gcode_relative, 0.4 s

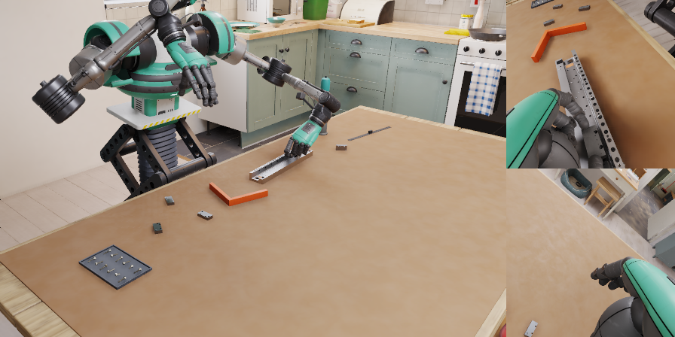R 446 -221 337, 0 0 -100, 100 0 0, 96, tips 15 -12 123, 21 106 124, 4 106 125, -13 107 122, -28 104 102. L 411 245 26, -34 1 -94, -9 100 4, 22, tips 16 -21 107, 17 -71 108, 6 -45 63, -10 -43 56, -22 -42 51. Base. Camera 1317 -1007 658, -60 69 -41, 75 66 1

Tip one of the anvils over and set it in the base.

T2 G91 G1 X1.6 Y0.9 Z-6.1 A0.4 B0.3 C-0.4 S6.4
